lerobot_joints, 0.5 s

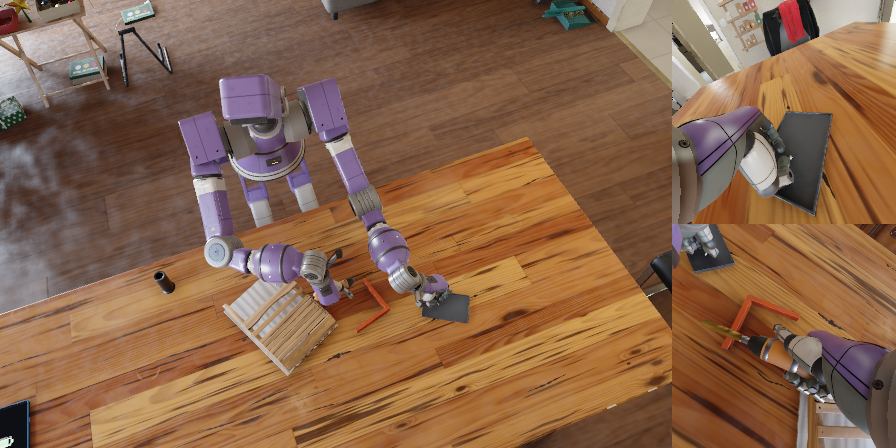R joints 83 13 -63 84 55 -94 58, 477 33 840, -56 8 -83, 83 8 -55, 0, tips 66 96 78, 21 32 75, 5 28 62, -11 27 53. L joints 70 7 -5 50 -30 -88 103, 623 349 769, 21 3 -98, 18 -98 0, 0, tips 17 -35 106, 18 -59 108, 6 -43 74, -10 -40 66. Torso joints 419. Base. Camera 1224 -98 2397, -52 12 -84, 34 94 -7
{"right_j1.pos": 82.9, "right_j2.pos": 13.0, "right_j3.pos": -63.2, "right_j4.pos": 83.6, "right_j5.pos": 55.1, "right_j6.pos": -94.4, "right_j7.pos": 57.7, "right_grip.pos": 0, "right_thumb_x.pos": 66.1, "right_thumb_y.pos": 95.6, "right_thumb_z.pos": 78.4, "right_index_x.pos": 21.3, "right_index_y.pos": 31.6, "right_index_z.pos": 75.0, "right_middle_x.pos": 5.1, "right_middle_y.pos": 28.4, "right_middle_z.pos": 61.8, "right_ring_x.pos": -11.2, "right_ring_y.pos": 27.4, "right_ring_z.pos": 52.6, "left_j1.pos": 69.6, "left_j2.pos": 7.0, "left_j3.pos": -4.9, "left_j4.pos": 50.5, "left_j5.pos": -29.8, "left_j6.pos": -88.3, "left_j7.pos": 103.0, "left_grip.pos": 0, "left_thumb_x.pos": 17.3, "left_thumb_y.pos": -35.4, "left_thumb_z.pos": 106.2, "left_index_x.pos": 18.2, "left_index_y.pos": -58.6, "left_index_z.pos": 108.1, "left_middle_x.pos": 6.2, "left_middle_y.pos": -43.1, "left_middle_z.pos": 73.6, "left_ring_x.pos": -9.7, "left_ring_y.pos": -39.8, "left_ring_z.pos": 65.8, "t1.pos": 418.6, "forward.pos": 0.0, "left.pos": 0.0, "turn_left.pos": 0.0}

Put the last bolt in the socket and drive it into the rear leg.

{"right_j1.pos": 82.9, "right_j2.pos": 13.1, "right_j3.pos": -63.2, "right_j4.pos": 83.8, "right_j5.pos": 55.0, "right_j6.pos": -94.4, "right_j7.pos": 57.8, "right_grip.pos": 0, "right_thumb_x.pos": 64.4, "right_thumb_y.pos": 95.5, "right_thumb_z.pos": 79.9, "right_index_x.pos": 20.9, "right_index_y.pos": 31.5, "right_index_z.pos": 69.4, "right_middle_x.pos": 5.7, "right_middle_y.pos": 30.2, "right_middle_z.pos": 59.1, "right_ring_x.pos": -11.5, "right_ring_y.pos": 29.7, "right_ring_z.pos": 50.2, "left_j1.pos": 69.5, "left_j2.pos": 6.9, "left_j3.pos": -5.0, "left_j4.pos": 49.1, "left_j5.pos": -29.8, "left_j6.pos": -87.0, "left_j7.pos": 103.7, "left_grip.pos": 0, "left_thumb_x.pos": 17.2, "left_thumb_y.pos": -35.5, "left_thumb_z.pos": 106.1, "left_index_x.pos": 18.0, "left_index_y.pos": -58.3, "left_index_z.pos": 108.0, "left_middle_x.pos": 5.8, "left_middle_y.pos": -43.1, "left_middle_z.pos": 73.3, "left_ring_x.pos": -9.8, "left_ring_y.pos": -40.2, "left_ring_z.pos": 65.3, "t1.pos": 418.6, "forward.pos": 0.0, "left.pos": 0.1, "turn_left.pos": 0.0}
